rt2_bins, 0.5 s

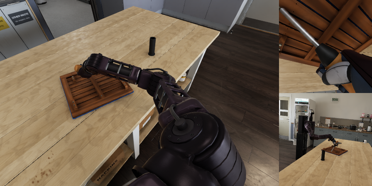R 664 -311 861, 93 -36 -11, 8 47 -88, 0, tips 30 51 88, 16 28 66, 4 25 64, -7 22 62, -18 23 63. Base. Head -51 50. Camera 100 -63 1301, 41 -50 -77, -77 -63 0

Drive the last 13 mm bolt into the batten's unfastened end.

0 127 124 133 138 124 128 255 128 128 128 128 128 128 128 128 128 128 128 129 128 128 128 128 128 128 128 128
